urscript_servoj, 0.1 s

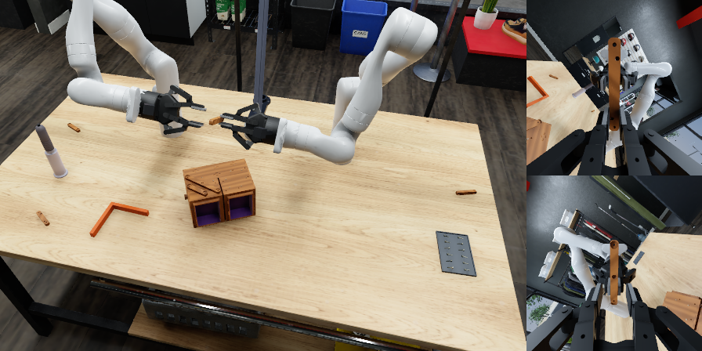R joints -34 31 -35 120 -75 73 86, 409 -70 374, 0 100 -9, 54 -7 -84, 34. L joints -19 40 -28 129 -90 77 108, 383 12 350, 0 -100 9, -53 8 85, 13. Camera 1250 296 1046, -69 -15 -70, -22 98 1
servoj([-0.5857, 0.5344, -0.6093, 2.1017, -1.3081, 1.2801, 1.5030]) # right
rq_move(153) # right
servoj([-0.3237, 0.6943, -0.4869, 2.2585, -1.5753, 1.3479, 1.8929]) # left
rq_move(217) # left

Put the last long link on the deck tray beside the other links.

servoj([-0.5518, 0.5416, -0.6229, 2.1119, -1.3556, 1.2462, 1.5226]) # right
rq_move(254) # left
